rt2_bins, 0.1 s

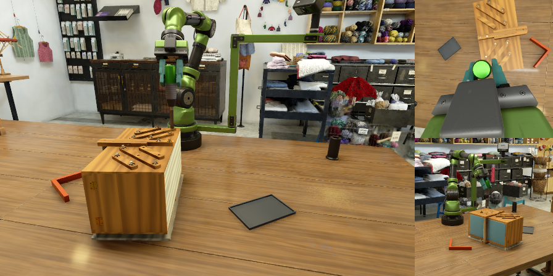R 325 71 319, 56 12 -82, 20 -98 0, 35. Camera 1021 324 400, -93 -19 -33, -21 98 1

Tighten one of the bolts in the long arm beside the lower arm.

0 128 128 128 128 128 128 186
